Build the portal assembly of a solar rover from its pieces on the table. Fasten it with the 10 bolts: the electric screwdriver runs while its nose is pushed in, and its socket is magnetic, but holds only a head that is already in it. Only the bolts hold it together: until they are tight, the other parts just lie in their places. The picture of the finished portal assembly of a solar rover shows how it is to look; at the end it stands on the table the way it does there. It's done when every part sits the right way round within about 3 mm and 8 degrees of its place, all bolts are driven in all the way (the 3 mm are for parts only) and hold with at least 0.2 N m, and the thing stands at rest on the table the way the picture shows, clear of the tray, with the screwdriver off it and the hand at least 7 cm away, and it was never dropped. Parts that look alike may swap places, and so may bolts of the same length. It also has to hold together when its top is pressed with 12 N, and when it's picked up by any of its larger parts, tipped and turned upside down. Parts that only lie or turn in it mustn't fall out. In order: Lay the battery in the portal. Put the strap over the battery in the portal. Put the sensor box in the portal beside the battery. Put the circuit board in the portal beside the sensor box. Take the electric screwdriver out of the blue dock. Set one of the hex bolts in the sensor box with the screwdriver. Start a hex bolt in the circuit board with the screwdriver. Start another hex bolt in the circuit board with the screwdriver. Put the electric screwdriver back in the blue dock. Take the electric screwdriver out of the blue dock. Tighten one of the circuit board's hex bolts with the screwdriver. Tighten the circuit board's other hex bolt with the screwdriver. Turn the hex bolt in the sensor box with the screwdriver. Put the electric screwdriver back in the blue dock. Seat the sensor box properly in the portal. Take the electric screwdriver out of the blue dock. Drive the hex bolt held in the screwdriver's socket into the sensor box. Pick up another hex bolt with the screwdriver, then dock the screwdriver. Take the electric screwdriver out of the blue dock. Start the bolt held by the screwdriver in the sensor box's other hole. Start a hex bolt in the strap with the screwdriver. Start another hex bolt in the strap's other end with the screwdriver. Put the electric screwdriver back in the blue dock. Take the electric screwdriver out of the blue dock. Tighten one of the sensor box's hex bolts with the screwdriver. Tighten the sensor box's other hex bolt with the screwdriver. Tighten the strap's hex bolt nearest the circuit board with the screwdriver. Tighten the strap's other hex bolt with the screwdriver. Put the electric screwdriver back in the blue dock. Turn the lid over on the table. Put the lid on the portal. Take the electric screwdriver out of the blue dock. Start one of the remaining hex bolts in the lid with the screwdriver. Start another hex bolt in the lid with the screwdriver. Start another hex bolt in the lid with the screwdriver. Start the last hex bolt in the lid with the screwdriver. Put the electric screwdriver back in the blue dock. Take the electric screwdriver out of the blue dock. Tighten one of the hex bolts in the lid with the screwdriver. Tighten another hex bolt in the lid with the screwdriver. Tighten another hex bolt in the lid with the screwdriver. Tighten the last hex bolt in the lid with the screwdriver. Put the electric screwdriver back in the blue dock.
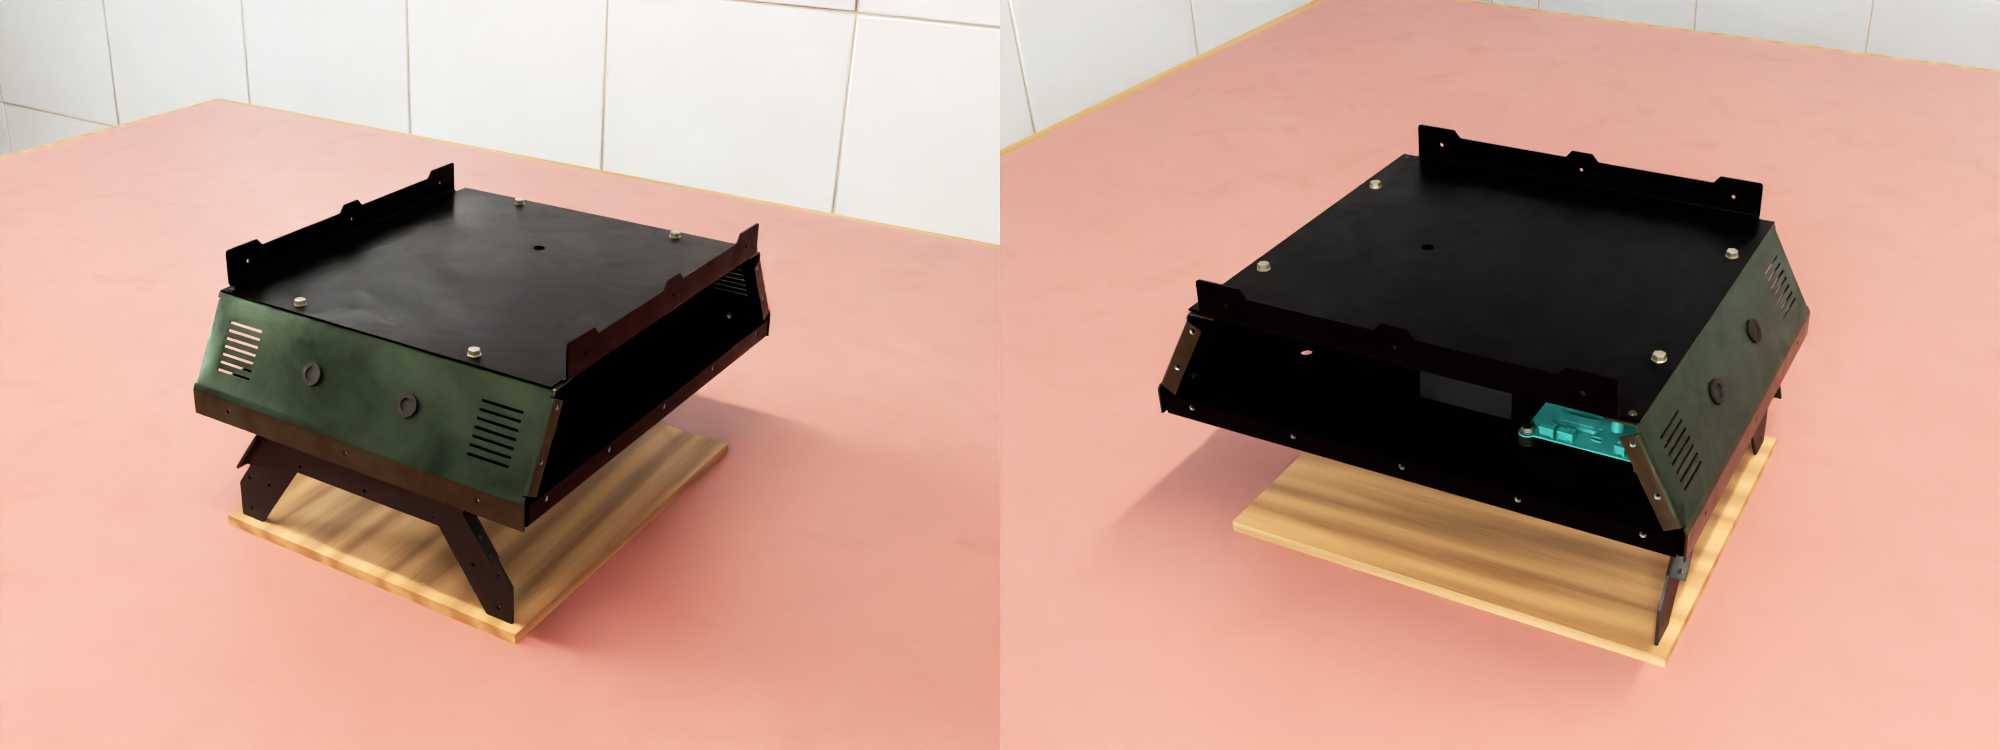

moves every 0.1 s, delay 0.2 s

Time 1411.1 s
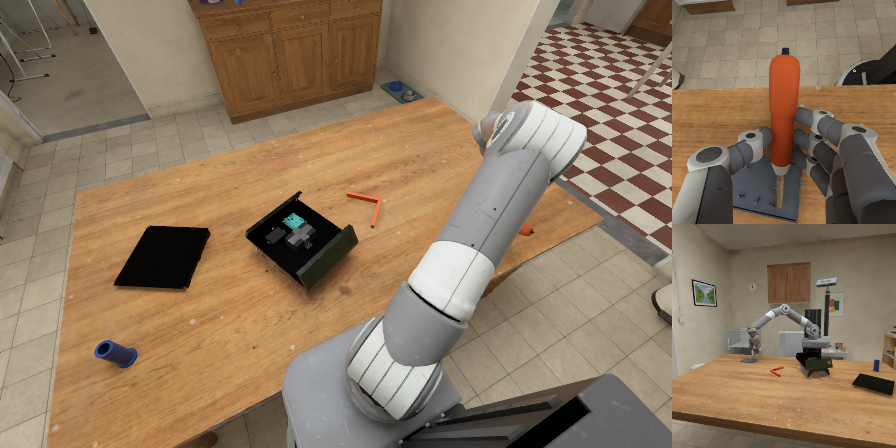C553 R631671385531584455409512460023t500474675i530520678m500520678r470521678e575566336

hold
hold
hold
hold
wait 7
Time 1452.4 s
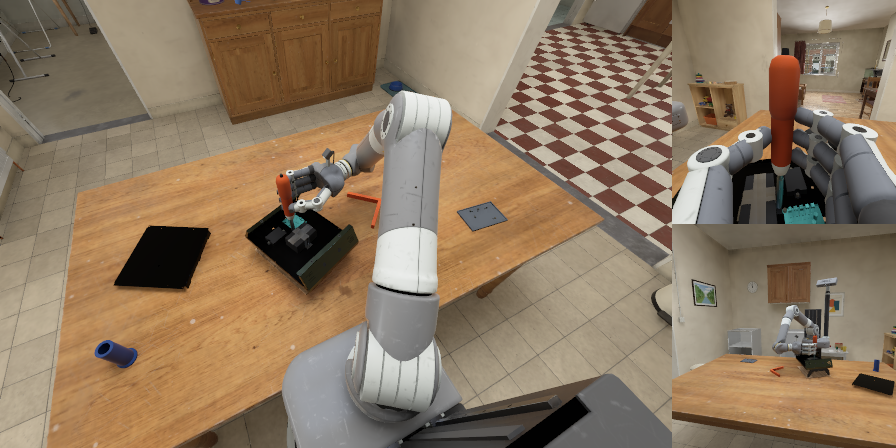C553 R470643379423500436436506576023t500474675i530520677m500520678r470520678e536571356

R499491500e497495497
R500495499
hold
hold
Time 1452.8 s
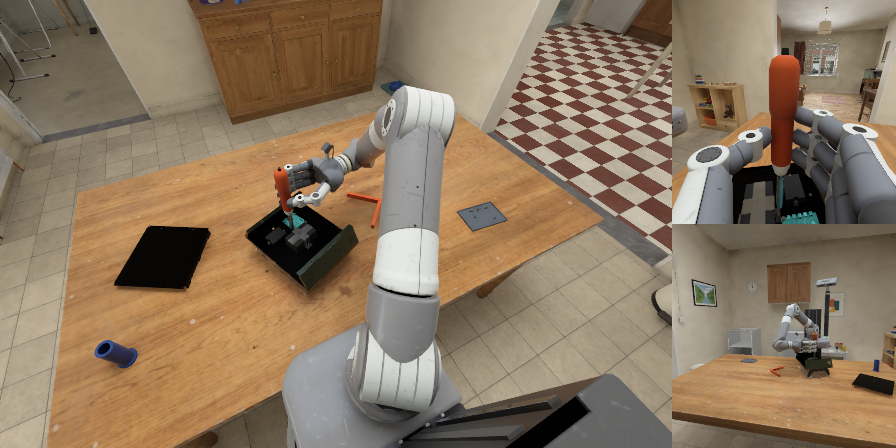C553 R470638379423500436436506577023t500474675i530520677m500520678r470520678e536568354

hold
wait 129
R500497500
R499489501
R499480501
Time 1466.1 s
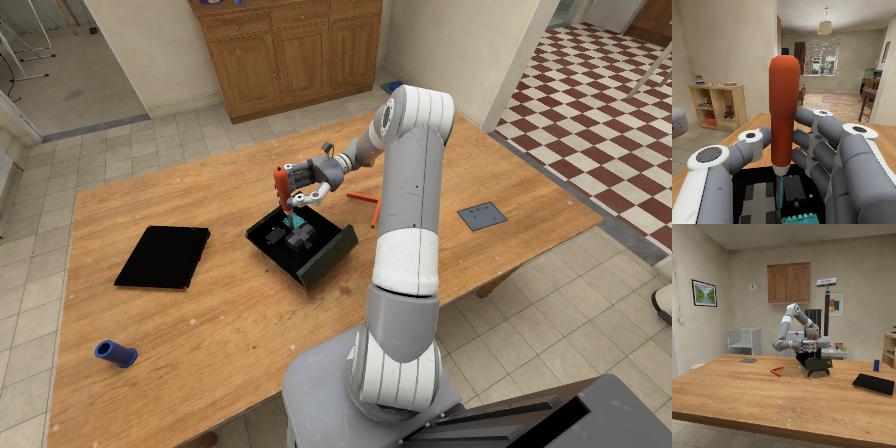C553 R470637379423500436436506576023t500474675i530520677m500520678r470520678e535568354

R499471500
R503469500500502500500
R514478502501507499500
R526491504501512497500
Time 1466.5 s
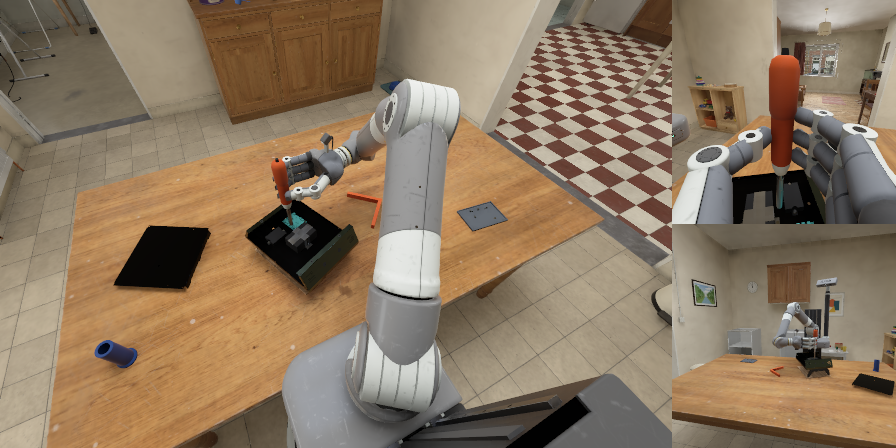C553 R469629379423500436436506577023t500474675i530520677m500520678r470520678e536563351

R533500505501515496500e506481482
R535504505502516496500
R536506504502516495500
R538507504502517495500
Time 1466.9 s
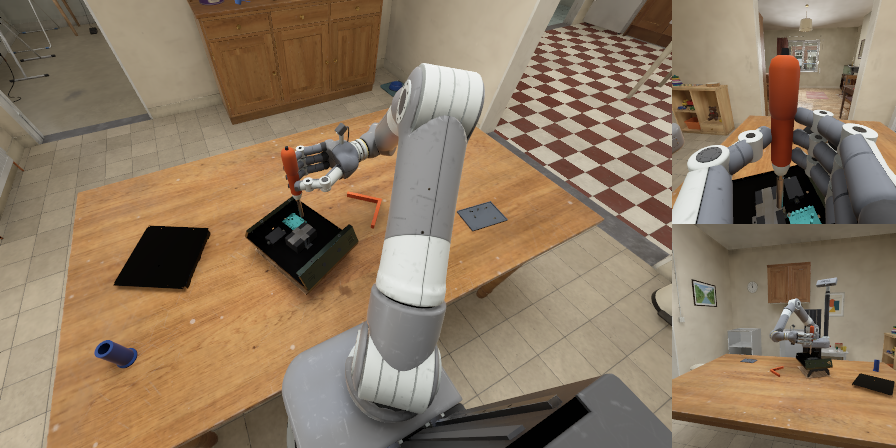C553 R479625381414505449450507586023t500474675i530520677m500520678r470520678e539555343

R537507504503517495500
R536506504502517495500
R536506505501517495500
R536506505501517494500
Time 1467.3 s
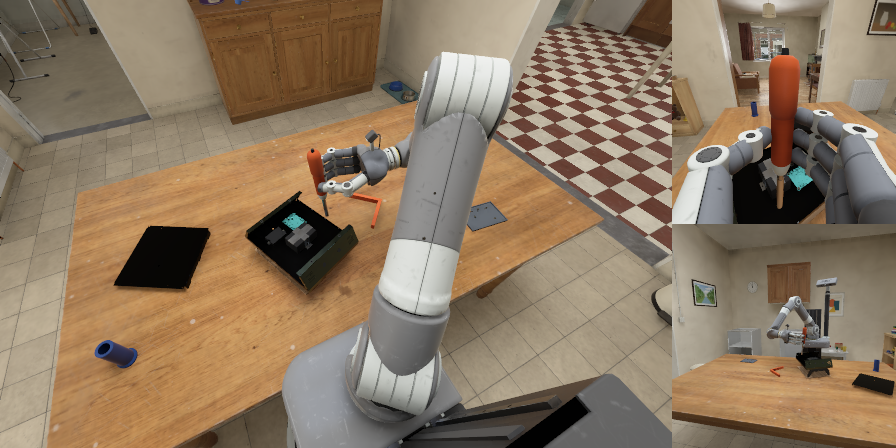C553 R496628384404513474475506597023t500474675i530520677m500520678r470520678e543548335

R535506504500517494500
R534505503499517494500
R535506503499517494500
R535507503500517495500
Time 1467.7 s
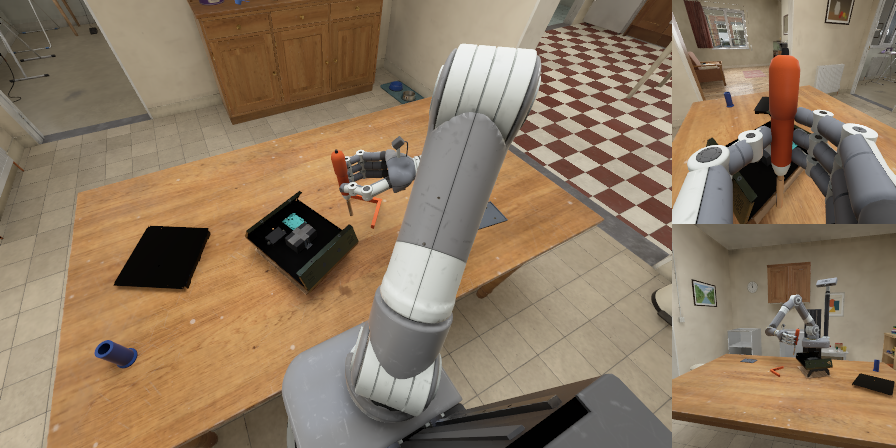C553 R512631387402521500502506600023t500474675i530520677m500520678r470520678e545544328

R535508505500517495500
R534508506499517494500e497495493
R533507505498517494500
R532506504498517495500
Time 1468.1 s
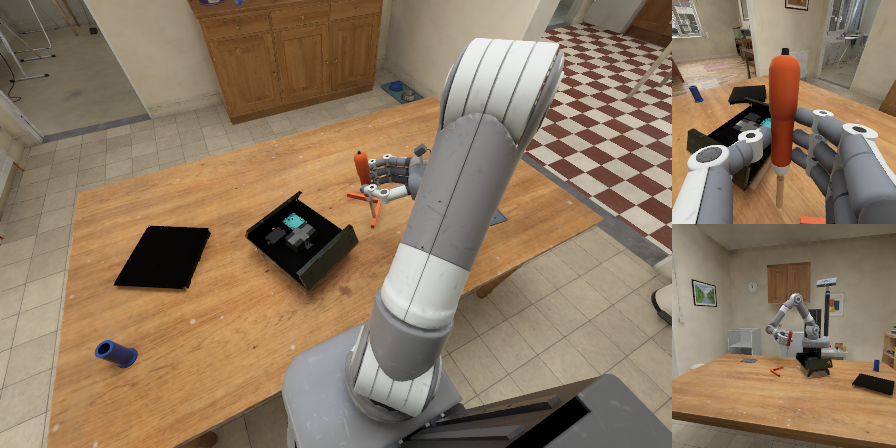C553 R528635389408529526529506596023t500474675i530520677m500520678r470520678e546541323

R534505504498518495500
R534504505497518495500
R533505504496517495500
R533506503496517495500m500486494
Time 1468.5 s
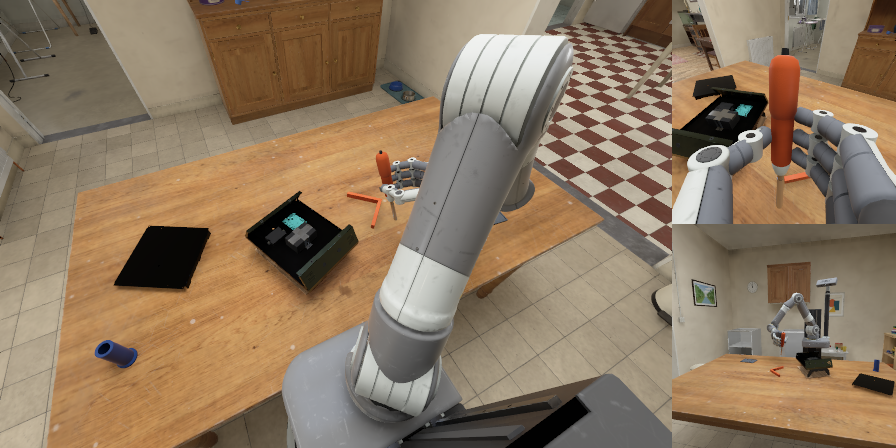C553 R543638392420537548553505584023t500474675i530520677m500520678r470520678e545538320

R534506503497517496500
R535506504497517496500
R536506506496518496500
R536505506496518496500m500486495
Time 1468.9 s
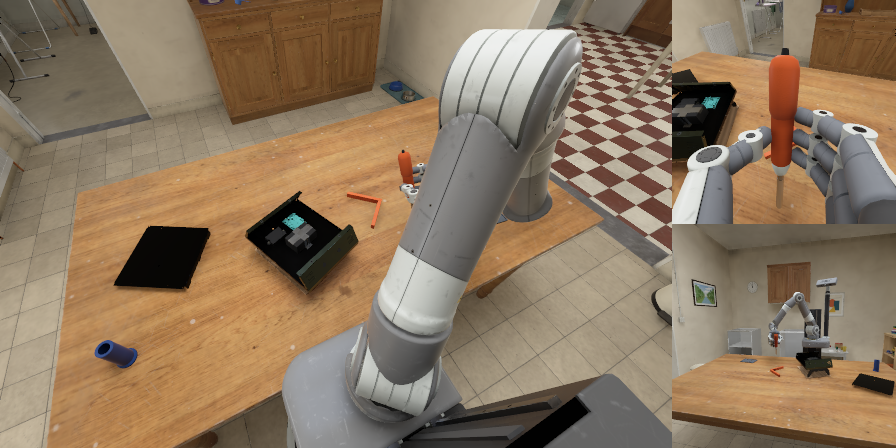C553 R559641394438545565574505567023t500474675i530520677m500520677r470520678e544537317

R536505505495518496500
R536506505495518497500
R534507506495518497500
R533507506495517498500
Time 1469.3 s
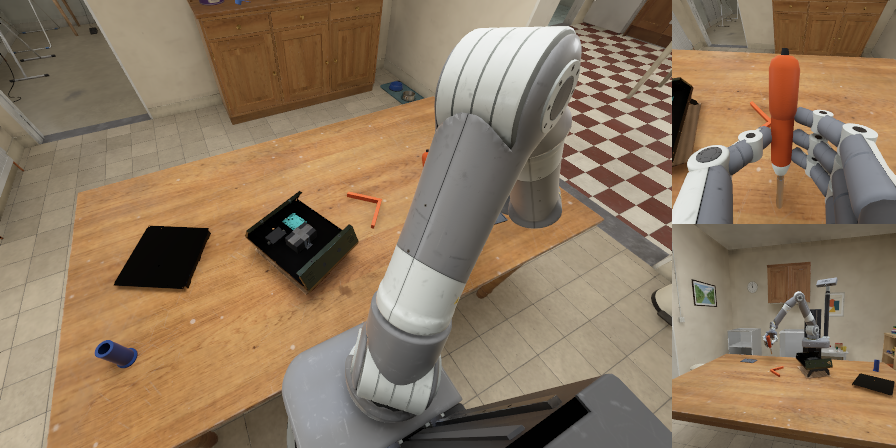C553 R576644396460552575589505544023t500474675i530520677m500520677r470520678e542536316

R533507507495517498500
R533507508495518498500
R532507508495518498500e489504511
R531506508494518498500
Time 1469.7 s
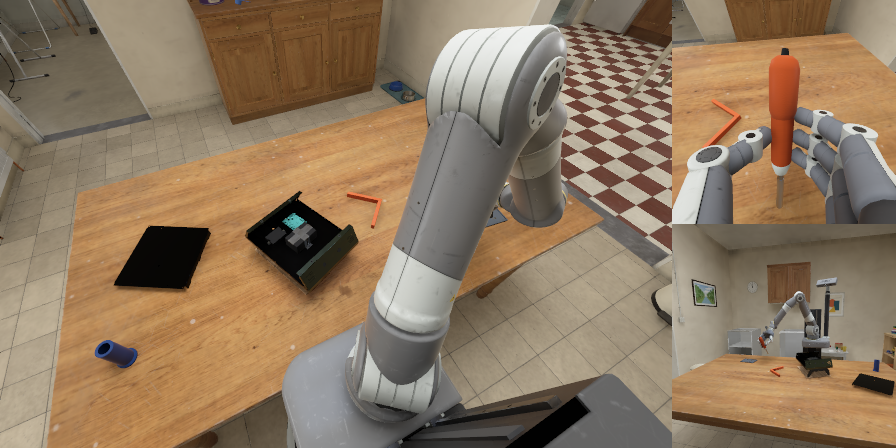C553 R593648399482559579598505519023t500474675i530520677m500520677r470520678e540537318

R532506509494518499500
R532506509495518499500
R533507508495517500500
R533507508495517501500
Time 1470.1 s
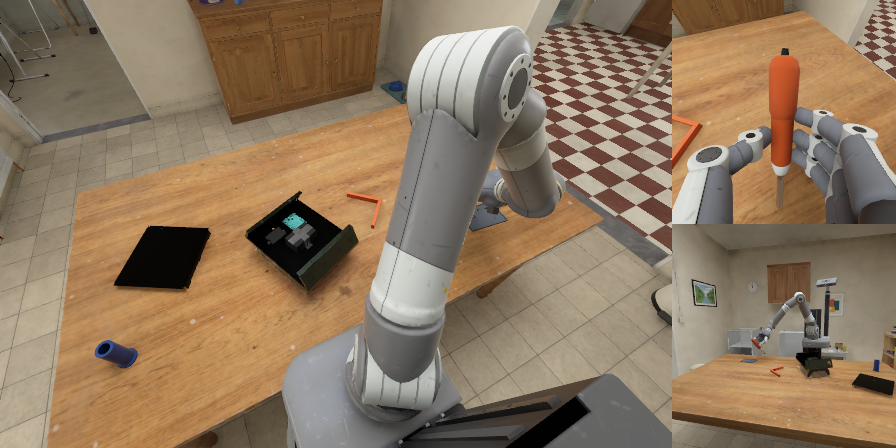C553 R608652402504566575600504491023t500474675i530520677m500520677r470520678e537539324

R534506509495518501500
R534506510495518500500
R534506510495517500500
R535507509495517501500
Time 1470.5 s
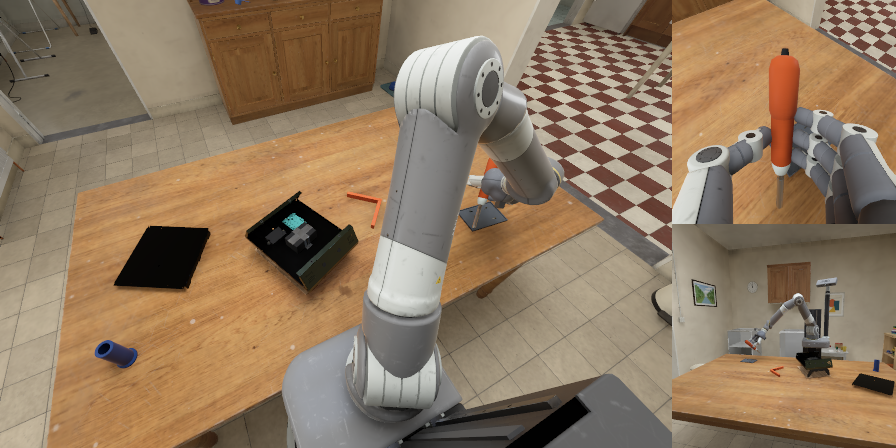C553 R624655405522572566594504465023t500474675i530520677m500520677r470520678e535545332

R534507508495518502500
R534506509495518502500
R533506511496517502500
R534507510496517503500
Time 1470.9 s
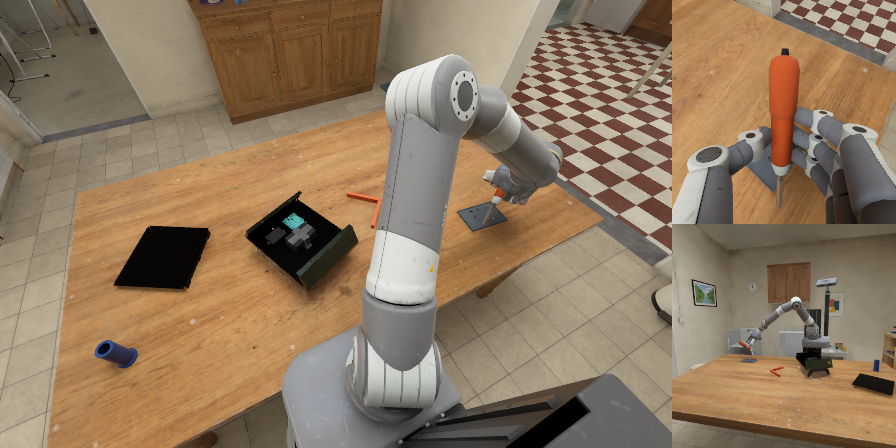C553 R640659408535578552581503441023t500474675i530520677m500520677r470520678e535555343

R535506509496517503500
R536505508497517503500
R536505506497517503500
R535505506497517503500
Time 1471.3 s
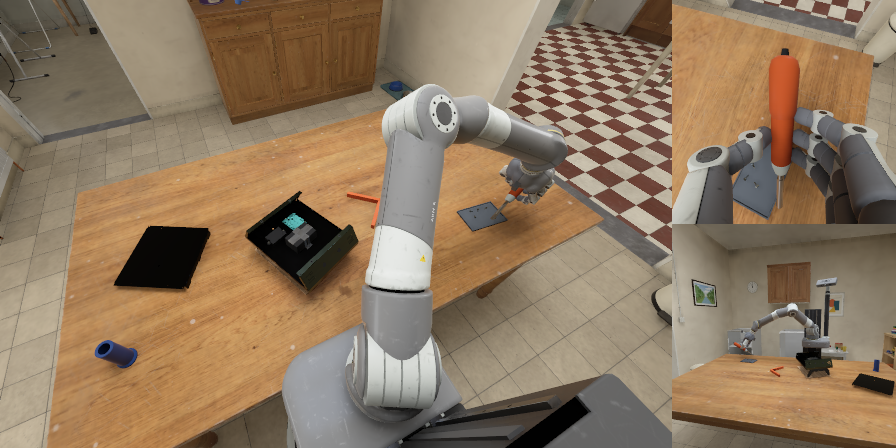C553 R655662412543583536562502422023t500474675i530520677m500520677r470520678e538572356

R532506506497516503500
R527508505498513503500
R517513504499509501500
R508515502500504500500
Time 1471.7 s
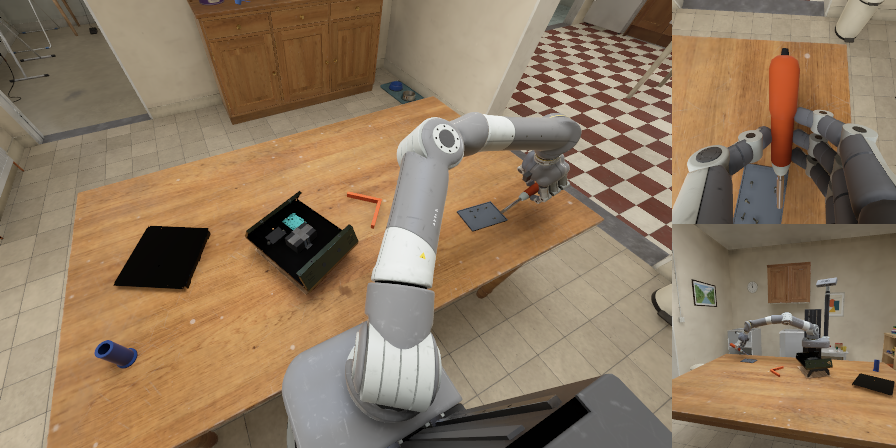C553 R671665414545587519539500408023t500474675i530520677m500520677r470520678e550591362

R502515502
R501511500m500487495e499509502
R500506500
R499500500
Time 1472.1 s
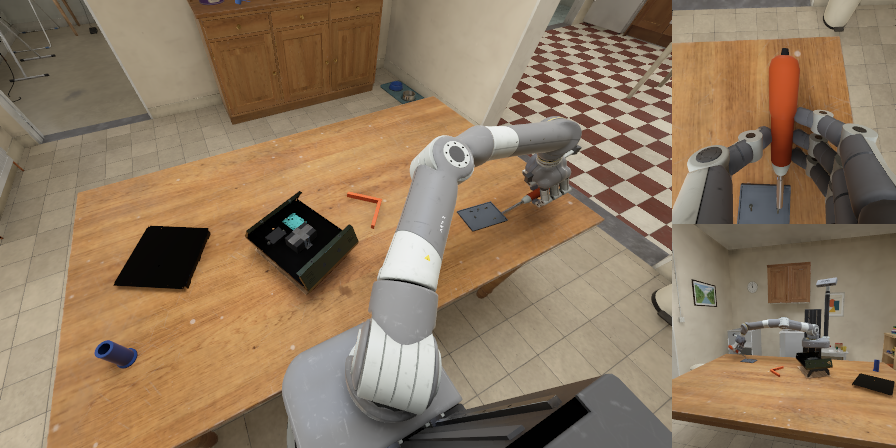C553 R676672415545588514531499405023t500474675i530520677m500520677r470520678e557599362

hold
hold
hold
hold
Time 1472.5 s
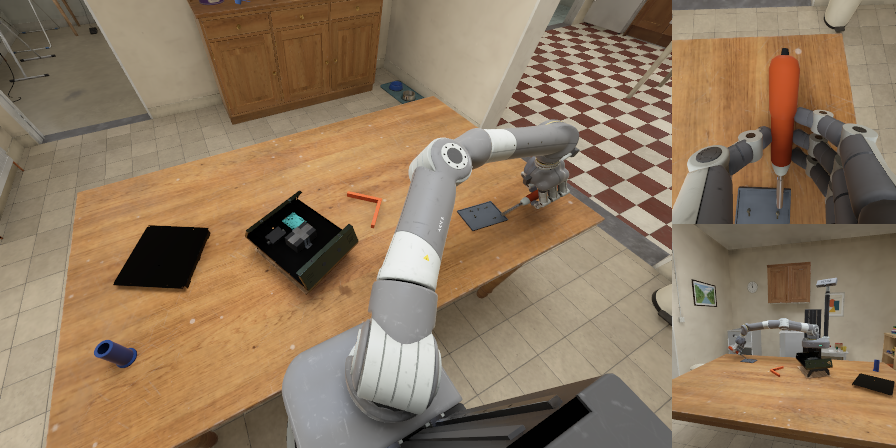C553 R676673415545588515532500405023t500474675i530520677m500520677r470520678e557600363

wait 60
R497499499501501500500m500487496
R493500497503501500500
R491502496503501500500
R491505496
R491505497
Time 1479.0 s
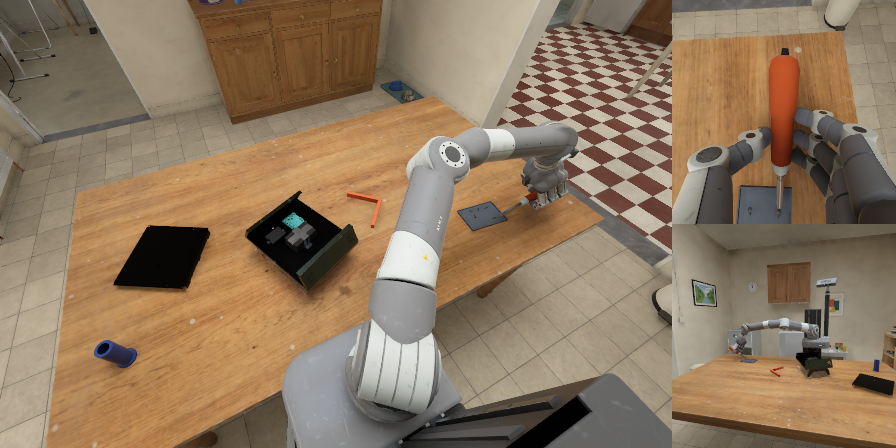C553 R675674415545588516531502405023t500474675i530520677m500520678r470520678e555599363

R492501497
R491498498
R492499497
R492499497
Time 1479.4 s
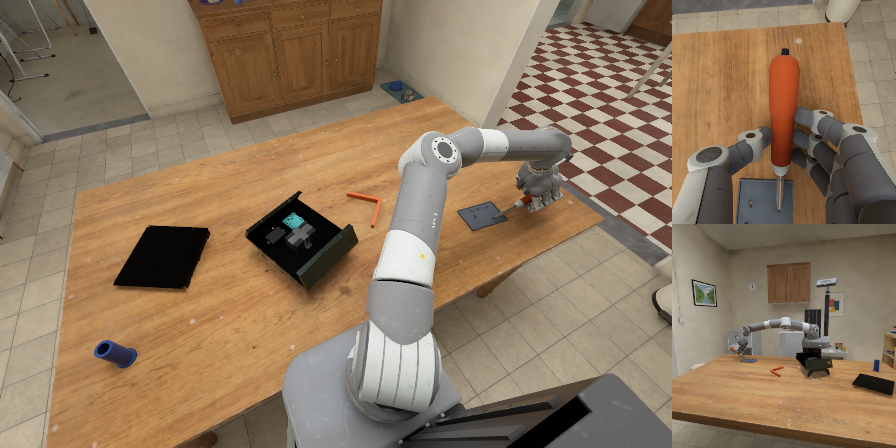C553 R671676413545588517530503405023t500474675i530520677m500520678r470520678e550597364

R492499497
R492499497
R492498497
R492498498
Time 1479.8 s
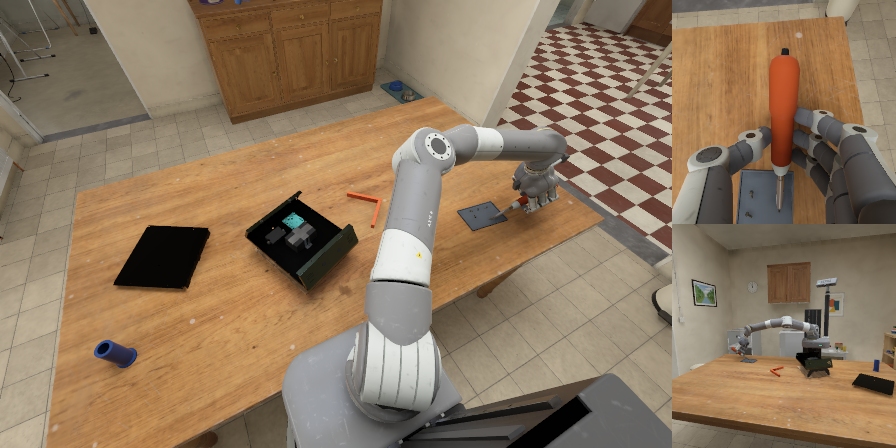C553 R668676412545588517530503405023t500474675i530520677m500520678r470520678e547595364

R491499498
R492500497
R492499497
R492499497
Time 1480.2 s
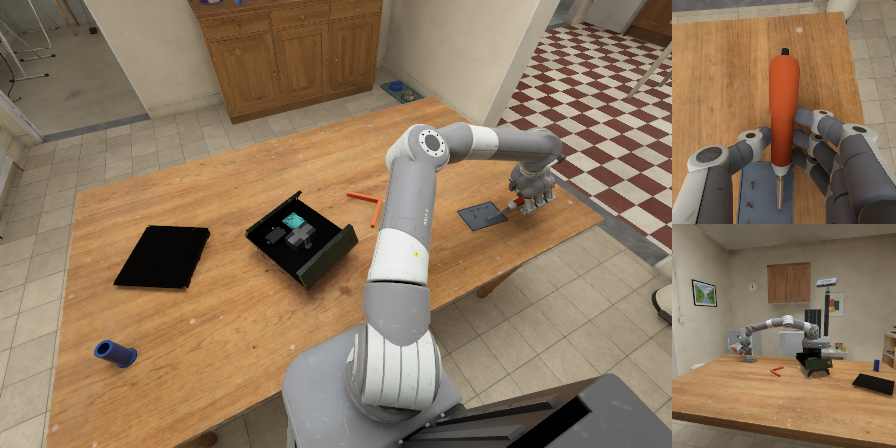C553 R664676411545588517530503405023t500474675i530520677m500520678r470520678e543594365

R492499497
R492499497
R493499497
R493499497
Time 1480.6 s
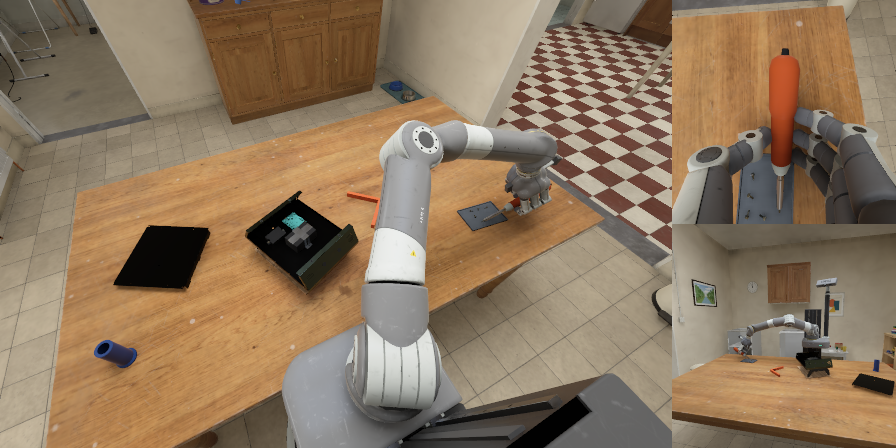C553 R661676410545588517530503405023t500474675i530520677m500520678r470520678e540592365

R492500497
R491499498
R491499498
R492499498m500487495
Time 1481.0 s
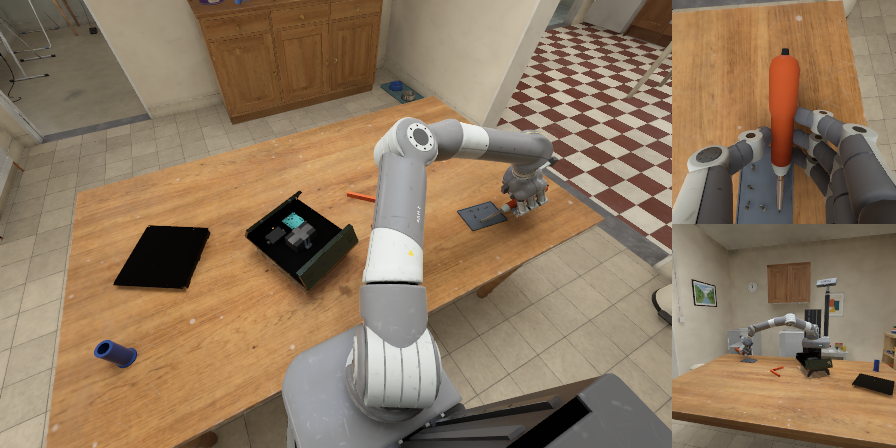C553 R657676409545588517530503405023t500474675i530520677m500520678r470520678e536590365

R492499497
R492498497
R492499497
R492499497
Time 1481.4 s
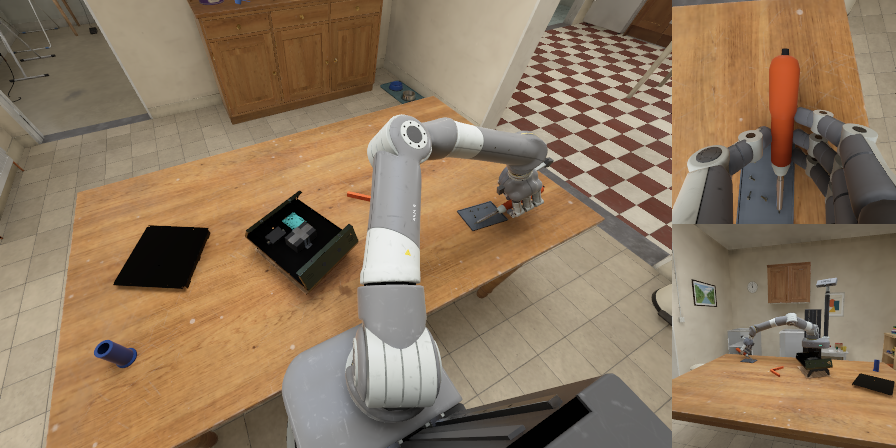C553 R654676408545588517530503405023t500474675i530520677m500520678r470520678e533589364

R492499497
R493500497
R494500498
R496500499
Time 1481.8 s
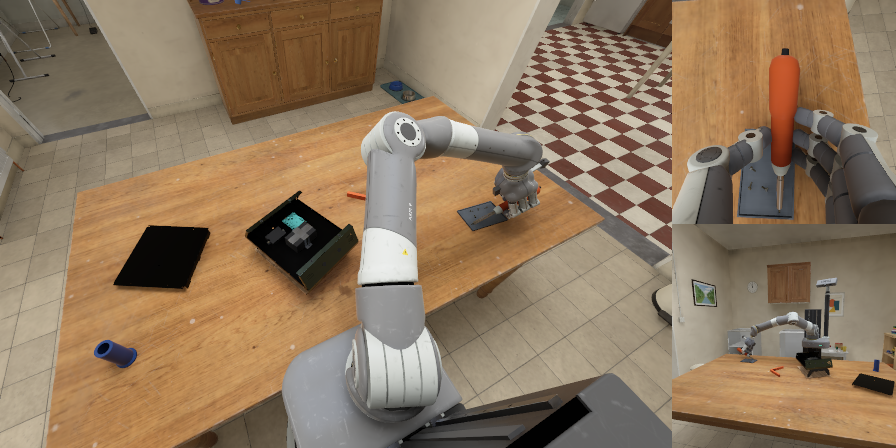C553 R650676406545588517530503405023t500474675i530520677m500520678r470520678e530587364

R497501500500499500500
hold
hold
R499499500
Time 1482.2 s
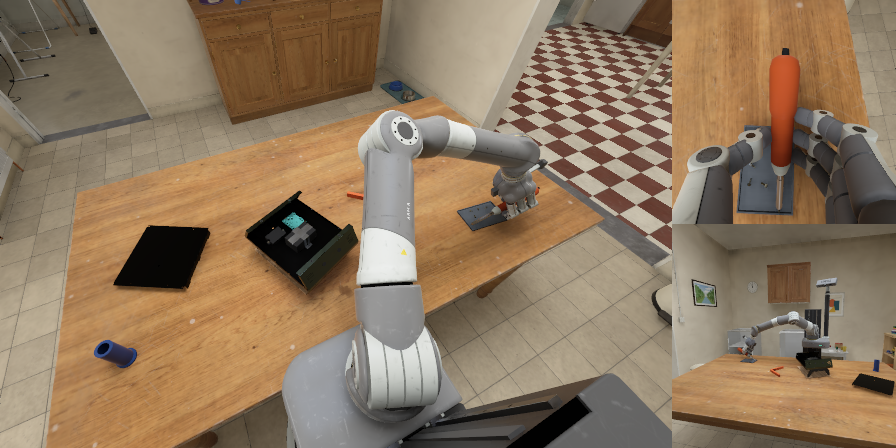C553 R649676406545588517531503405023t500474675i530520677m500520678r470520678e528586364

R502497501
R505494503
R507492506
R505493508
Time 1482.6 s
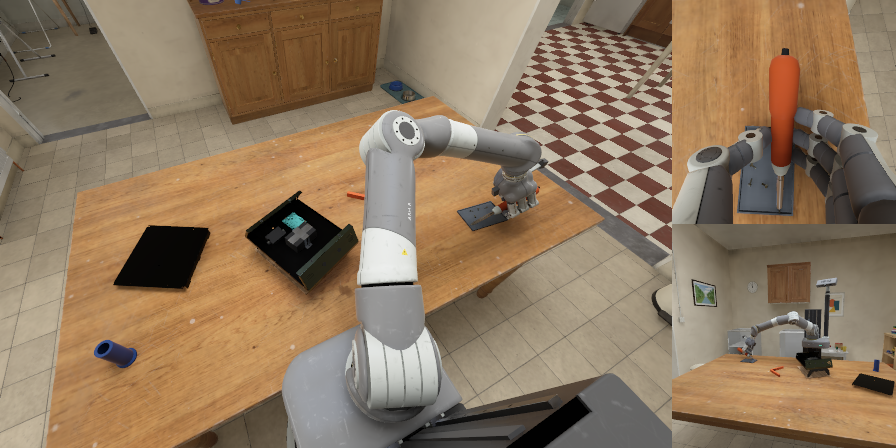C553 R650675406545588517531503405023t500474675i530520677m500520678r470520678e529586364

R501496510
R498497509501500499500
hold
hold
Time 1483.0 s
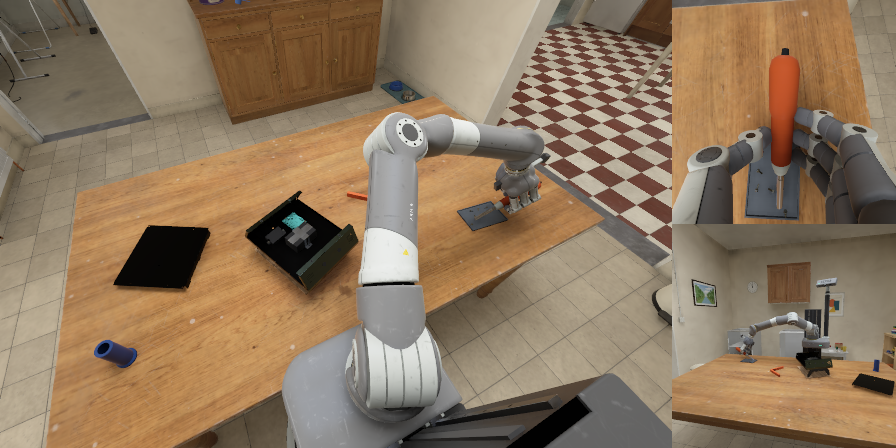C553 R651673410545588517531503405023t500474675i530520677m500520678r470520678e531588364

hold
hold
hold
R500499500
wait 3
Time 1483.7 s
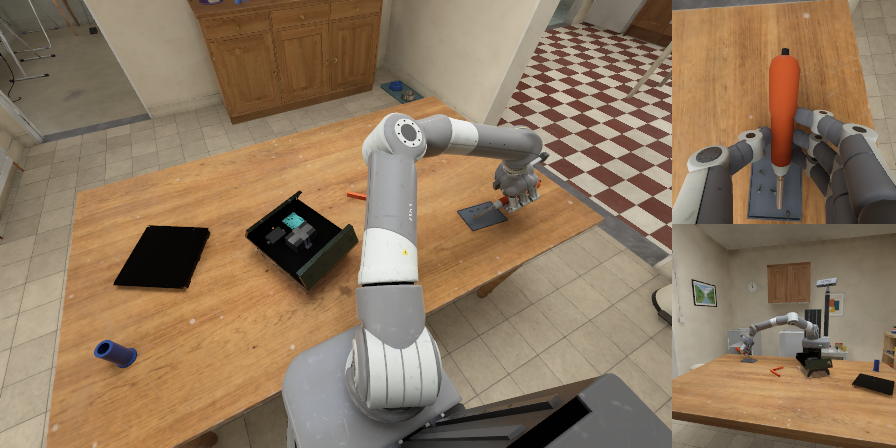C553 R651673411545587518531503405023t500474675i530520677m500520678r470520678e531588364

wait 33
Ri500488496
hold
hold
hold
hold
hold
hold
hold
hold
hold
hold
hold
hold
R499499498501498501500
R499500497502496501500e502493498
R499499495503495501500
R499500495504493501500
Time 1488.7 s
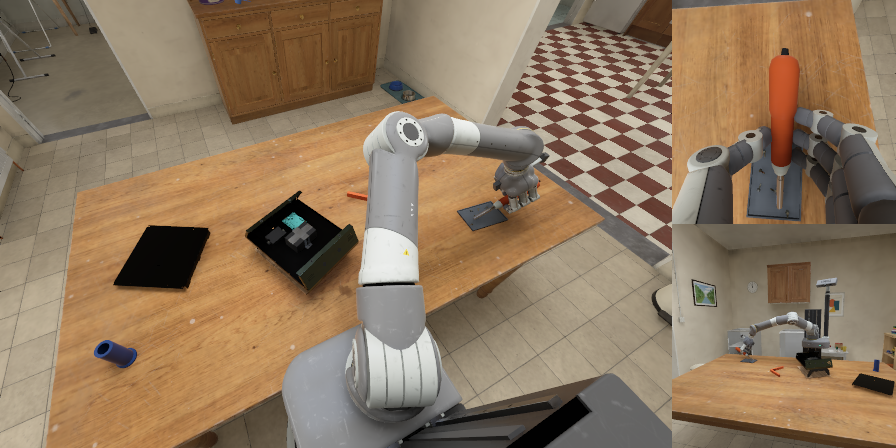C553 R651674410544588519533504406023t500474675i530520677m500520678r470520678e531587364

R498501495503495501500
R496503496501497501500
R493504498
R494502498
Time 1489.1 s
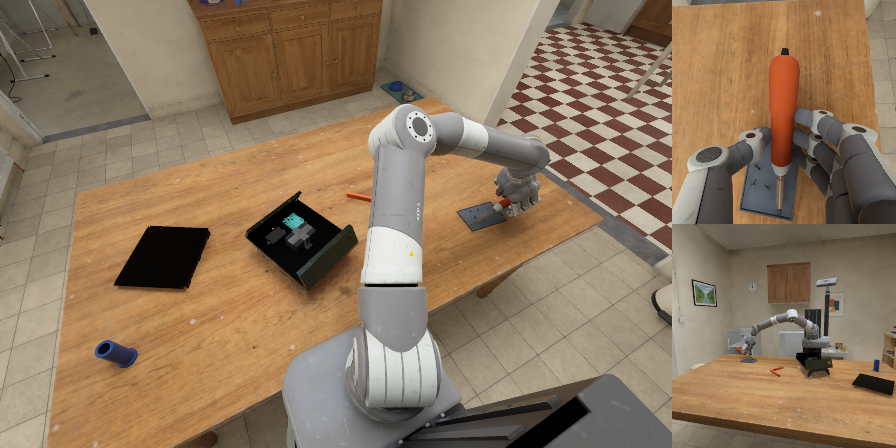C553 R650675409541587526540509409023t500474675i530520677m500520678r470520678e533582362

R494501497
R495501498
R496501499
hold
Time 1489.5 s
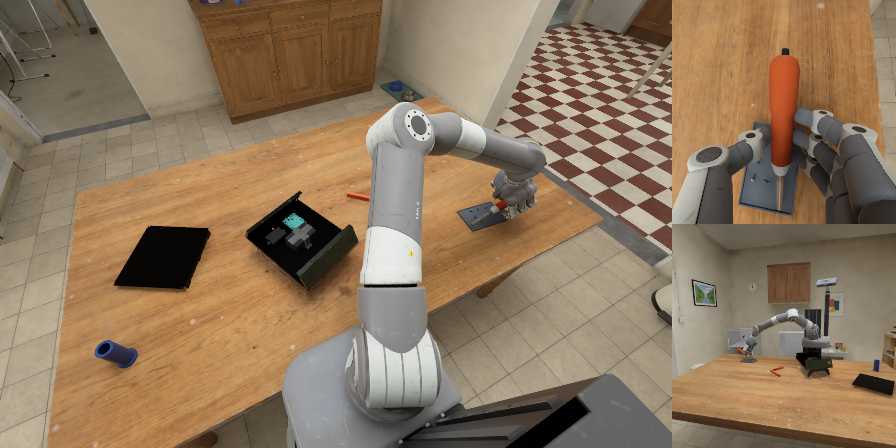C553 R648676408541587527541509409023t500474675i530520678m500520678r470520678e532581361

hold
hold
R500499501
R503497502
R505494504
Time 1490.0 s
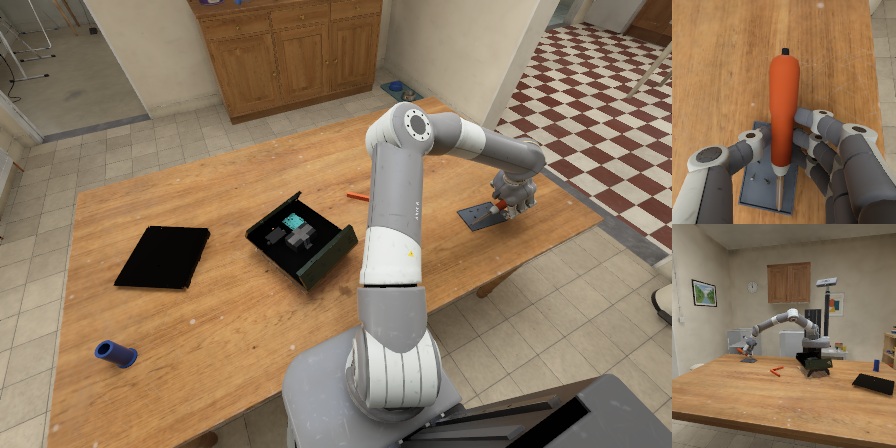C553 R648676408541587527541509409023t500474675i530520678m500520678r470520678e532581361

R506492506
R503493508
R498496510
R497498507501500499500
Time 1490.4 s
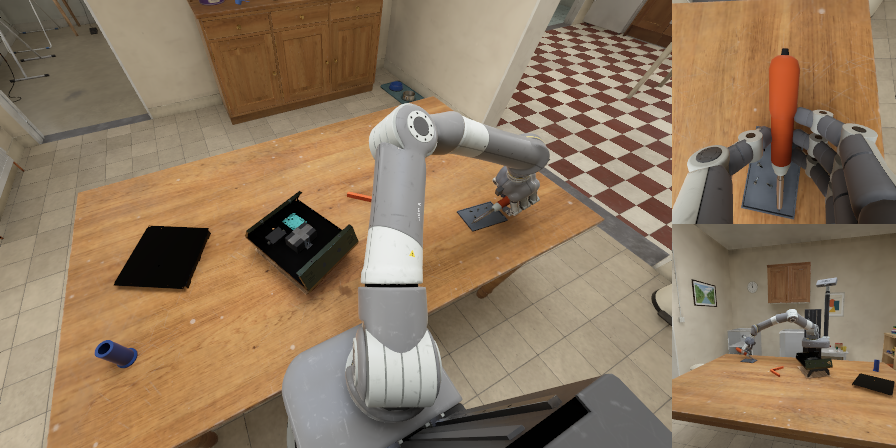C553 R650674410540588527541509409023t500474675i530520678m500520678r470520678e533581362

hold
Rm500488496
R500498500
hold
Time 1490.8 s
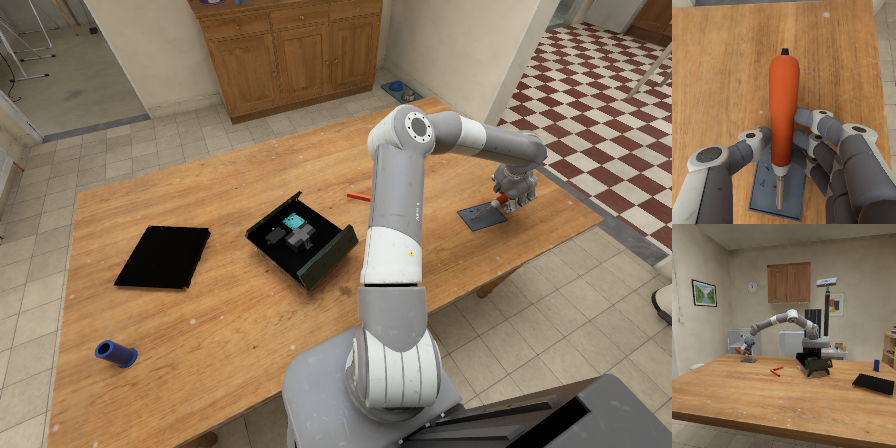C553 R649674412541587527541509409023t500474675i530520678m500520678r470520678e533582362

hold
hold
hold
hold
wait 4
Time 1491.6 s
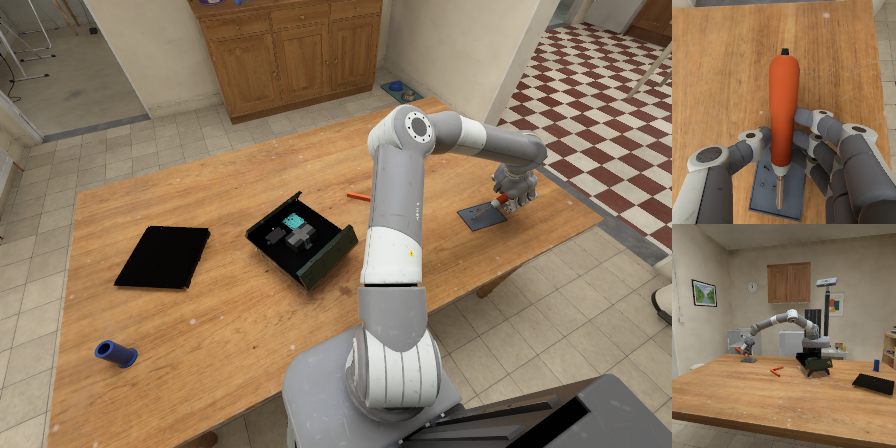C553 R649674413541587527541509409023t500474675i530520678m500520678r470520678e533582362

hold
hold
hold
hold
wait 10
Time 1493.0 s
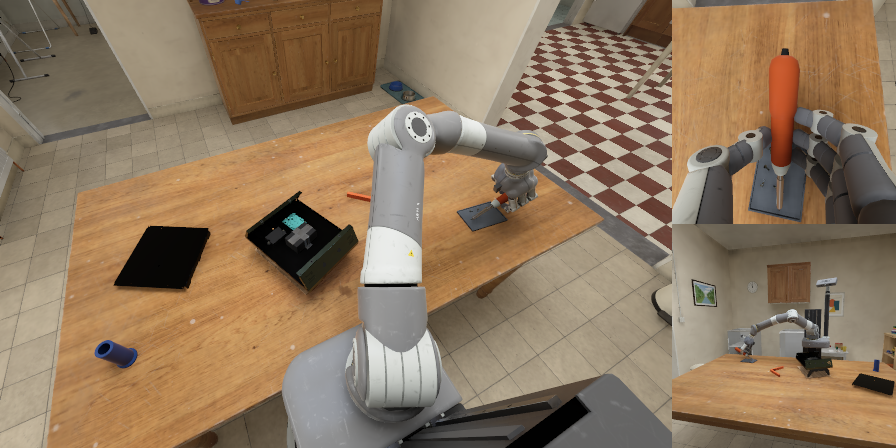C553 R649674413541587527541509409023t500474675i530520678m500520678r470520678e533582362

hold
hold
hold
hold
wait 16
